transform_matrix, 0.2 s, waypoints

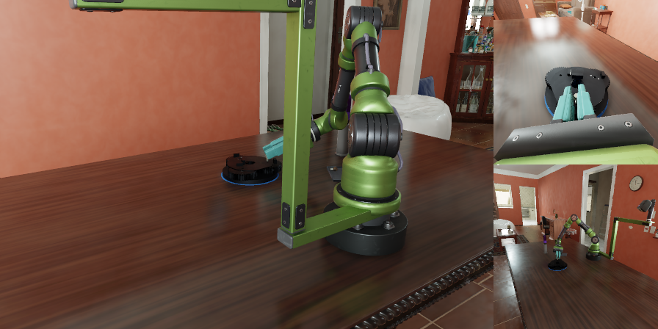R 407 -46 830, 37 83 -41, 93 -32 20, 13. Camera -494 604 1175, 80 -51 -33, -54 -84 0
matrix: -0.034 0.927 0.373 0.407 0.459 -0.317 0.830 -0.046 0.888 0.199 -0.415 0.830; gripper: 0.013

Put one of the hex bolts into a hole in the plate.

matrix: -0.035 0.927 0.373 0.406 0.459 -0.317 0.830 -0.046 0.888 0.200 -0.415 0.827; gripper: 0.000
